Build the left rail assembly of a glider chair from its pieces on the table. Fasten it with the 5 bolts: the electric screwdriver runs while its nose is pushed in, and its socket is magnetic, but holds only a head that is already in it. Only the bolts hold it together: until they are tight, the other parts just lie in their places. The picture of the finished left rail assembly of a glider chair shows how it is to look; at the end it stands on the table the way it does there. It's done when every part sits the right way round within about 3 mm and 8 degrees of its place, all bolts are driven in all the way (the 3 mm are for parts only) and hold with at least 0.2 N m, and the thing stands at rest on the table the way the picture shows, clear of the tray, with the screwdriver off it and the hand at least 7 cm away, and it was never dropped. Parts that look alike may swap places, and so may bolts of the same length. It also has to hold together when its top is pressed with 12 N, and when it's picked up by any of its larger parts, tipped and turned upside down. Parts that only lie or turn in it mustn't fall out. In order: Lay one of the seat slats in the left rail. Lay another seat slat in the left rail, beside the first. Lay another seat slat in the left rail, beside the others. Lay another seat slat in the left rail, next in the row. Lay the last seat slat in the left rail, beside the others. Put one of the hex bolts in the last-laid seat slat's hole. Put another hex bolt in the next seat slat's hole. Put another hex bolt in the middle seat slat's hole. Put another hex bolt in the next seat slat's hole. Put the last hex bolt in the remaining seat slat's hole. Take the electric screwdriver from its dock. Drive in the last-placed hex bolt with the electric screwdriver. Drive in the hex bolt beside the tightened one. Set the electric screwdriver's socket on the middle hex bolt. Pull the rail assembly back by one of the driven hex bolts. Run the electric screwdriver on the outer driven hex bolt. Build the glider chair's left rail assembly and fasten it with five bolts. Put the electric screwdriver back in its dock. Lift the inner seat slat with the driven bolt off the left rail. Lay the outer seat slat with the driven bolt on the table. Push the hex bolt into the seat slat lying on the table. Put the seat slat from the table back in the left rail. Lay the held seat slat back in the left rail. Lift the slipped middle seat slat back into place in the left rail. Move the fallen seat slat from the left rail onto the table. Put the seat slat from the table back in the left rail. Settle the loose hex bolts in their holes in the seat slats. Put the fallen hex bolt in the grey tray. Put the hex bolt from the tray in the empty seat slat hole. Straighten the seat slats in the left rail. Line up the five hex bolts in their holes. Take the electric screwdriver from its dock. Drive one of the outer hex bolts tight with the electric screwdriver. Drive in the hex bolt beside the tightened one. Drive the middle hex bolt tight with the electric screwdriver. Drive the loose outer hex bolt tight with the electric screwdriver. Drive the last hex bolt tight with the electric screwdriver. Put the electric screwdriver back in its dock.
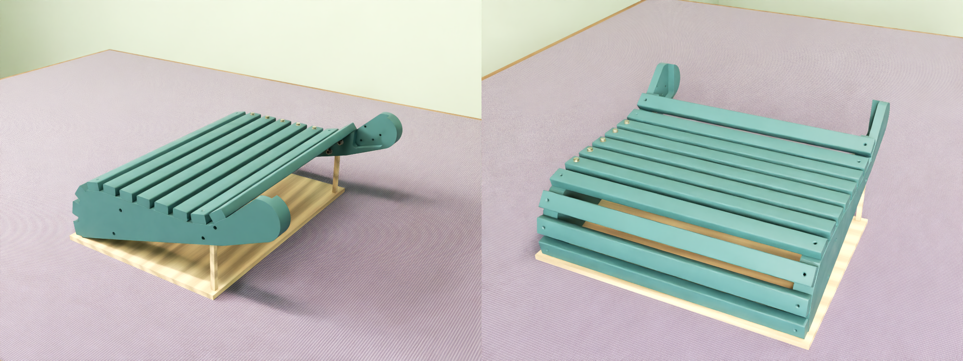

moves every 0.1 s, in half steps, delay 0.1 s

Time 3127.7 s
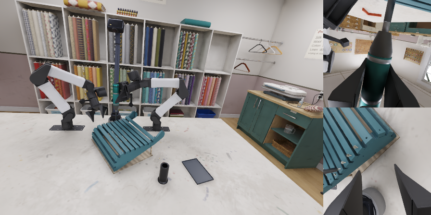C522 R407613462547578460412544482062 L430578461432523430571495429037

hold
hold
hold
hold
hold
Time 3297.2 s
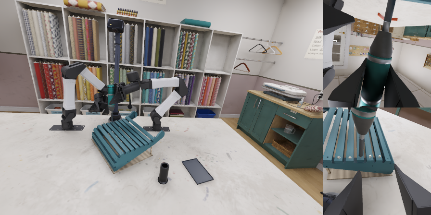C522 R413601468539542418425463445062 L424578456418524448552494415037

R499500498500500500500
R492506491510506495500
R484514483520514489500
R478520475532518482500
R472526469543524475500
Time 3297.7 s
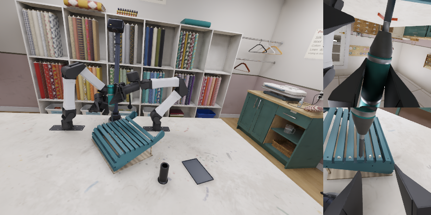C522 R413602467538543418424464446062 L424578456418524448552494415037

R468530466550526471500
R469532470555528468500
R471536477558528467500
R474536482560526468500
R479538487560526468500
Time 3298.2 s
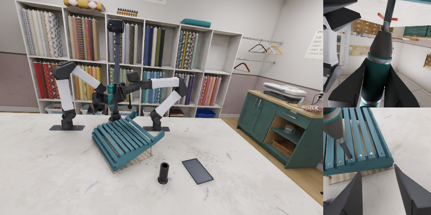C522 R408604462536556425414488450062 L424578456418524448552494415037

R481538492560524468500
R487538496560524468500
R489538501560522468500
R494538505560522468500
R499538510560520468500
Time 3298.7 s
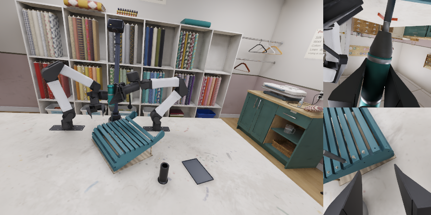C522 R406608459539569439409517461062 L424578456418524448552494415037

R502536513559520469500
R506534516556518473500
R506530516549514477500
R506526516539510482500
hold
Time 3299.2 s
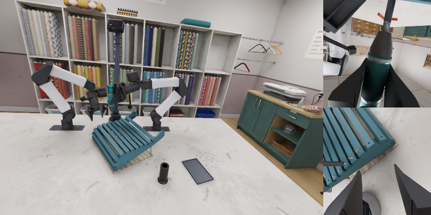C522 R406611460545577454411539477062 L424578456418524448552494415037

R503516511519504493500
hold
R501510504509504497500
hold
hold
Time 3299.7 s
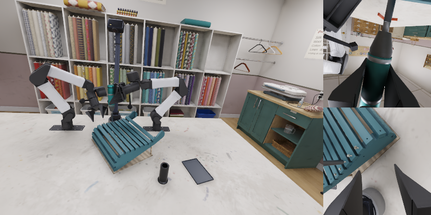C522 R407613462547578460412544481062 L424578456418524448552494415037

hold
hold
hold
hold
hold
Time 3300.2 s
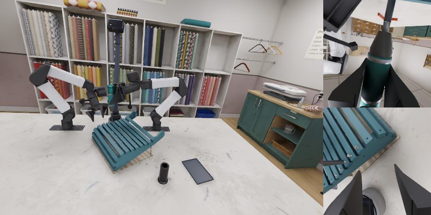C522 R407613462548578460412544482062 L424578456418524448552494415037

hold
hold
hold
hold
hold
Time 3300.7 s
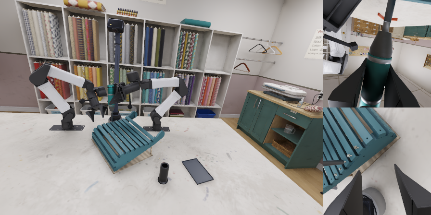C522 R407613462548578460412544482062 L424578456418524448552494415037

hold
hold
hold
hold
hold
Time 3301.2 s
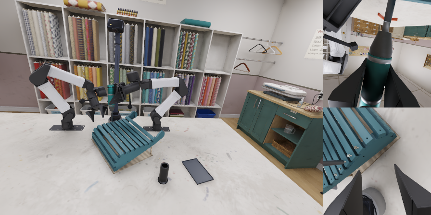C522 R407613462548578460412544482062 L424578456418524448552494415037

hold
hold
hold
hold
hold
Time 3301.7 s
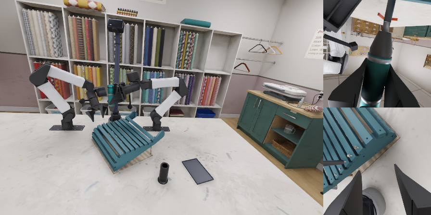C522 R407613462547578460412544482062 L424578456418524448552494415037

hold
hold
hold
hold
hold
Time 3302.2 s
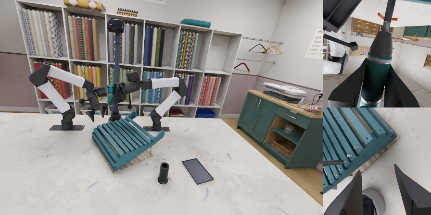C522 R407613462547578460412544482062 L424578456418524448552494415037

hold
hold
hold
hold
hold
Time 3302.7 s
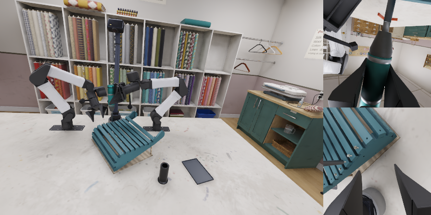C522 R407613462547578460412544482062 L424578456418524448552494415037

hold
hold
hold
hold
hold
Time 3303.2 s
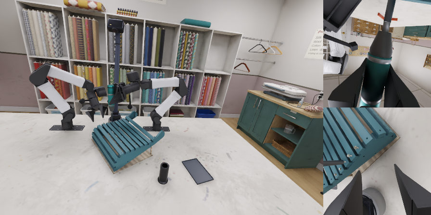C522 R407613462547578460412544482062 L424578456418524448552494415037

hold
hold
hold
hold
hold
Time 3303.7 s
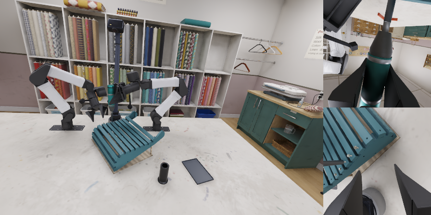C522 R407613462547578460412544482062 L424578456418524448552494415037

hold
hold
hold
hold
hold
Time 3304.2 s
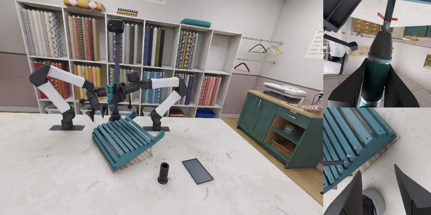C522 R407613462547578460412544482062 L424578456418524448552494415037

hold
hold
R498508501
hold
hold
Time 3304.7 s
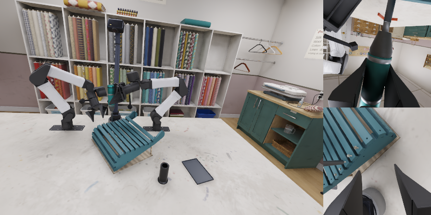C522 R407613462547578460412544482062 L424578456418524448552494415037

hold
hold
hold
hold
hold
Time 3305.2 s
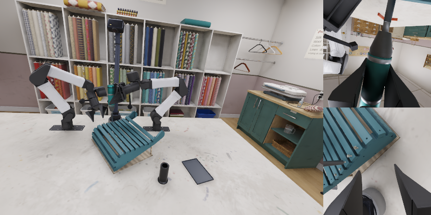C522 R407613462547578460412544482062 L424578456418524448552494415037

hold
hold
hold
hold
hold
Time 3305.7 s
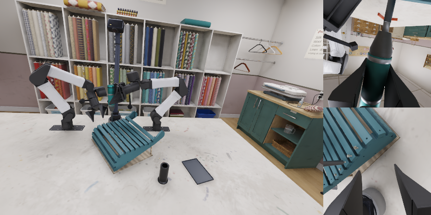C522 R407613462547578460412544482062 L424578456418524448552494415037

hold
hold
R499504502502500501500
R502494501493496502500
R504486501483492508500
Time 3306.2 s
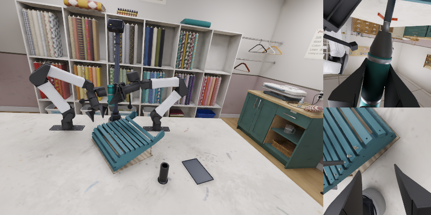C522 R407613462547578460412544482062 L424578456418524448552494415037

R502480499471488514500
R501476496460484522500
R502468494450482527500
R502462494446480528500
R504460495441478531500
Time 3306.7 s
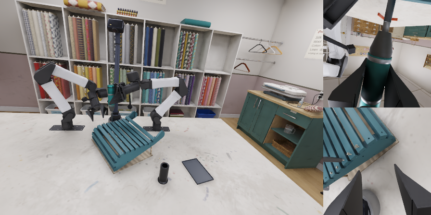C522 R406612462543577453410533472062 L424578456418524448552494415037

R506458495441478531500
R509456498439476530500
R514456502439476530500
R519456506439476530500
R522456511439474530500
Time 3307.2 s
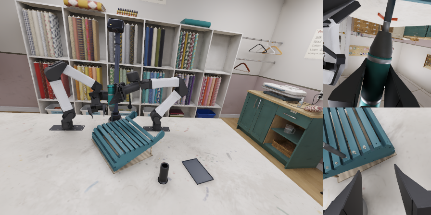C522 R407608462537568436410508456062 L424578456418524448552494415037

R525458516439474530500
R528458519442472529500
R531462524442472529500
R530464526444472527500 L487446494
R528468525451474523500
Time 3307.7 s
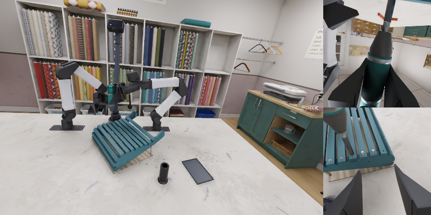C522 R410604465535553423417480448062 L424578456418524448552494415037

R525472522461478518500
hold
hold
R512484510
hold
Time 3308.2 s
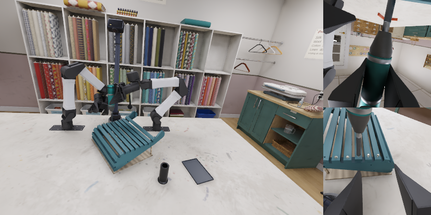C522 R412602467538544418424464446062 L424578456418524448552494415037

hold
hold
hold
hold
hold
